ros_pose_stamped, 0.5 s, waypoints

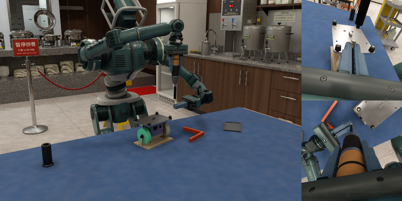R 432 105 369, 0 0 -100, -26 -97 0, 36. L 431 115 168, 0 -99 -12, -100 0 0, 3. Base. Camera 1632 -723 590, -84 48 -26, 50 87 -1
right_pose: {position: {x: 0.4315, y: 0.1048, z: 0.3687}, orientation: {x: 0.991, y: -0.130, z: 0.000, w: 0.002}}
right_gripper: {position: 0.0364}
left_pose: {position: {x: 0.4306, y: 0.1149, z: 0.1684}, orientation: {x: 0.530, y: -0.530, z: 0.468, w: 0.468}}
left_gripper: {position: 0.0028}
base: {forward: 0.0000, left: 0.0000, turn_left: 0.000}

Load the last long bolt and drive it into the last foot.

right_pose: {position: {x: 0.4319, y: 0.1059, z: 0.3409}, orientation: {x: 0.991, y: -0.130, z: 0.000, w: 0.002}}
right_gripper: {position: 0.0311}
left_pose: {position: {x: 0.4298, y: 0.1146, z: 0.1694}, orientation: {x: 0.530, y: -0.531, z: 0.468, w: 0.468}}
left_gripper: {position: 0.0033}
base: {forward: -0.0002, left: 0.0001, turn_left: 0.000}
